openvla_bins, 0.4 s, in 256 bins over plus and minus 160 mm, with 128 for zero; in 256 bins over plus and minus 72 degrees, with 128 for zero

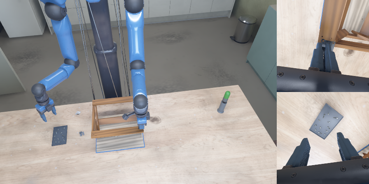R -559 152 1354, -1 73 68, 58 -55 60, 62. L 19 198 1245, 4 67 75, -11 -74 66, 7. Base. Camera 2051, -3 -67 -74

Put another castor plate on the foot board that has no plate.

128 128 128 128 128 128 169 127 137 136 128 128 128 1 128 128 128
